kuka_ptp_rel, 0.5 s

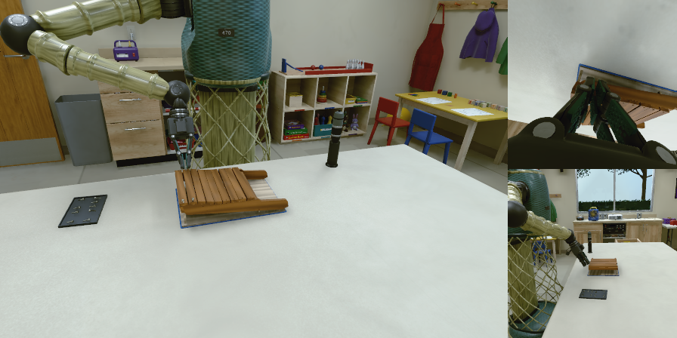R joints 72 53 67 133 23 68 89, 547 -142 83, 49 11 -86, -19 98 1, 6. Torso joints 787. Base. Camera 1463 4 517, -89 8 -45, 8 100 2

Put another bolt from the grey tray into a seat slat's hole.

PTP_REL {A1 -0.13, A2 0.04, A3 -0.11, A4 -0.13, A5 -0.22, A6 -0.17, A7 0.04}
GRIP(0.0)
